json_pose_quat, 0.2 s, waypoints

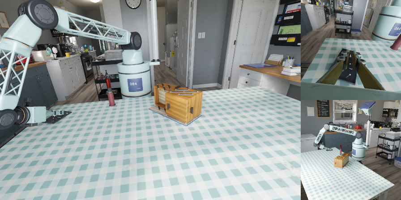R 451 -502 32, -89 16 -42, 18 98 0, 14. Base. Camera 1326 29 430, -92 7 -39, 10 99 -6
{"arm": {"position": [0.451, -0.502, 0.032], "rotation": [0.535, -0.076, -0.840, -0.048], "gripper": 0.014}, "base": [0.000, 0.000, 0.000]}

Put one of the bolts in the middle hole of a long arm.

{"arm": {"position": [0.446, -0.502, 0.029], "rotation": [0.534, -0.075, -0.841, -0.046]}}
